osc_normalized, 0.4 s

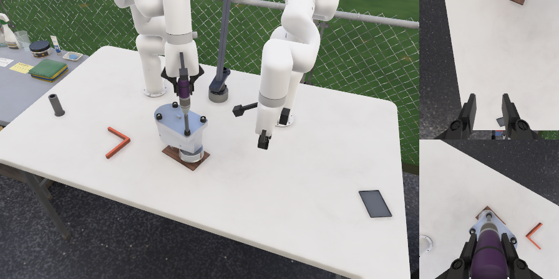R 485 40 399, 17 9 -98, 46 -89 0, 37. L 530 329 310, 0 0 -100, -100 0 0, 40. Camera 1255 409 1010, -66 -24 -71, -34 94 0

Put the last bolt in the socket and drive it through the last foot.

[-0.003, 0.004, -0.010, 0.000, 0.000, 0.000, 1.00, 0.000, 0.000, 0.000, 0.000, 0.000, 0.000, 0.10]
